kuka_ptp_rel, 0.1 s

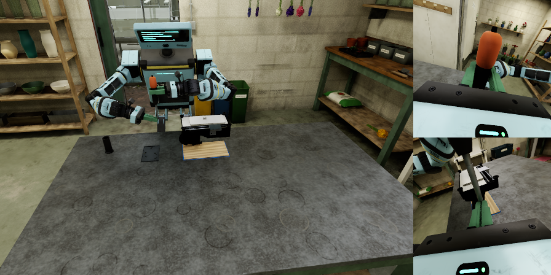R joints 90 41 -58 91 -55 46 -58, 587 -70 978, 16 95 -26, 99 -17 -1, 2. L joints 104 23 -60 84 -50 37 -52, 590 -70 1141, 9 -100 0, -100 -9 0, 29. Torso joints 374. Base. Camera 1752 76 1593, -84 9 -54, 11 99 0

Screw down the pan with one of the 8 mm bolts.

R: GRIP(0.0)
L: GRIP(0.5)
